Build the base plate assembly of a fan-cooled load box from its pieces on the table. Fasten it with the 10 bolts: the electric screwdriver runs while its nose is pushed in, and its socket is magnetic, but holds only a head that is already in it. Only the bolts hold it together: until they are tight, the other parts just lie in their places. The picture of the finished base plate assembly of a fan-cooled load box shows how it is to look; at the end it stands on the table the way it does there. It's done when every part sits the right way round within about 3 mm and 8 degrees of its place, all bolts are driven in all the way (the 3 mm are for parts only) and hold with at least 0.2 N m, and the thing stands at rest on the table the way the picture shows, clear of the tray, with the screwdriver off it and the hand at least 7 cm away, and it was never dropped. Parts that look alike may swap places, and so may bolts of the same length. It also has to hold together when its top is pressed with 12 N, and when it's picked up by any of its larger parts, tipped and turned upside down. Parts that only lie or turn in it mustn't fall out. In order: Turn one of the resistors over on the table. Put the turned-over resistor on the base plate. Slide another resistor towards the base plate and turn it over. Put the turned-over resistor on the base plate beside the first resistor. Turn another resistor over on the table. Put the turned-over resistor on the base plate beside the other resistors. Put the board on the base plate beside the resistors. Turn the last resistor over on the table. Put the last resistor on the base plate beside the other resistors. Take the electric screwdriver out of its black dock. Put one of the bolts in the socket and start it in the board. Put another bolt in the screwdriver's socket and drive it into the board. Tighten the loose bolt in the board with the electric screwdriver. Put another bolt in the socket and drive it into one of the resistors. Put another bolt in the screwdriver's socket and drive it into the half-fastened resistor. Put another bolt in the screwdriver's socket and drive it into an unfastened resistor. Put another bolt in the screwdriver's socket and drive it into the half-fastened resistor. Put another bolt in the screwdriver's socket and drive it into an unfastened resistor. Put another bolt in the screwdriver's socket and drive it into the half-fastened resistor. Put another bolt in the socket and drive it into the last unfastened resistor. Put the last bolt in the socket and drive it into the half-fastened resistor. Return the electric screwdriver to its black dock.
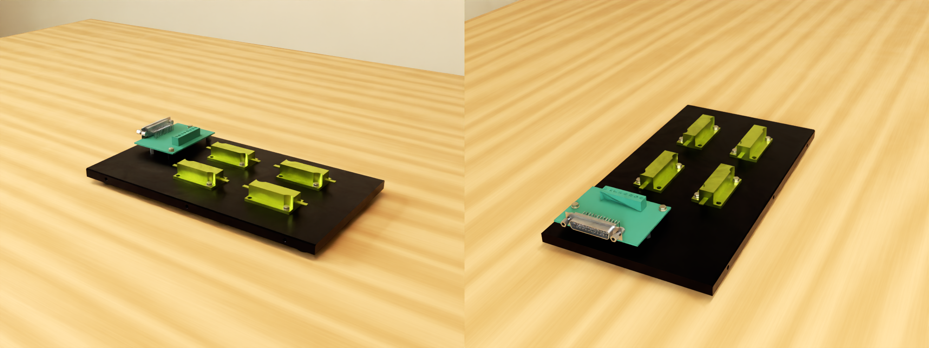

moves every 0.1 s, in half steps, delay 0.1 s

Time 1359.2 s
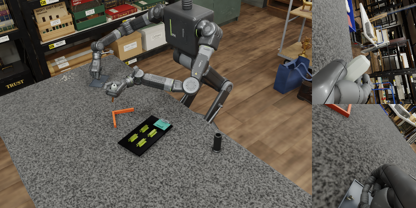C538 R390778685501600500481500402000t518542605i519552606m507543568r490541561l479540555e439723770 L418724581404475490500463593000t534435602i520459564m505461565r490465560l478467558e538741597

Ri504484490m500500497r500501497l500501498 Lr499492495
R504496499t503517488m500500497l500501498
Ri504484489m500501498
Rt503518487i504484488r499501499l500501499
Rm500501499l500501499
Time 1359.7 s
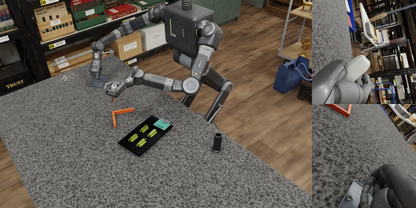C538 R390778685500600500481500402000t518542605i519552606m507544564r490541557l479541552e439723770 L418724581404475490500463593000t534435602i520459564m505461565r490465561l478467558e538741597

Rm500501499r499501499 Li500494493
Rr500501499 Lm500491496
Rr500501499
hold
hold
Lm500492495
Ll500494492
hold
hold
Li501494493
hold
hold
Lm499492495
Lr498492494
hold
hold
hold
Lr499492494
hold
hold
hold
Ll500493492
Li500493493
hold
Lr500492494
hold
Lm500492494
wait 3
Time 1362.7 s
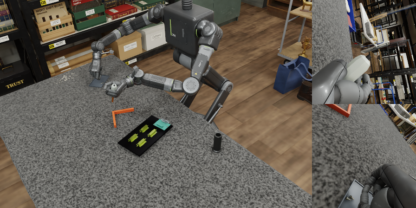C538 R390778685500600500481500402000t518542605i519552606m507545563r490543556l478542551e439723770 L418724581404475490500463593000t534435602i520459564m506461565r490465561l478467558e538741597

hold
Lm500492495
Lr498492495
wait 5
R506502499
R512510500500500502500 Lr499492494
R520524501
R527534502
R524538500
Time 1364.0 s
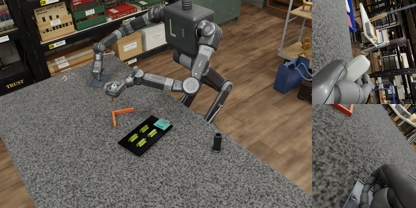C538 R392782685500600500481500402000t518542605i519552606m507545563r490543556l478542551e440724771 L418724581404475490500463593000t534435602i520459564m506461565r490465561l478467558e538741597

R516530499
R508520499
R502510502
R496506501 Lm500491495
R490506500 Li501493494
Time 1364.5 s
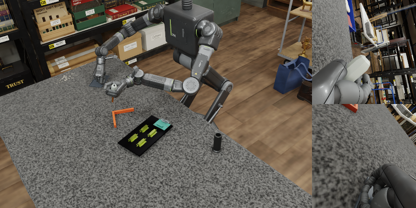C538 R395788685500600500481500402000t518542605i519552606m507545563r490543556l478542551e442727771 L418724581404475490500463593000t534435602i520459564m506461565r490465561l478467558e538741597

R484506499502500500500
R480506501
R482506501i504483489 Lr500492494
R484506503
R490502502
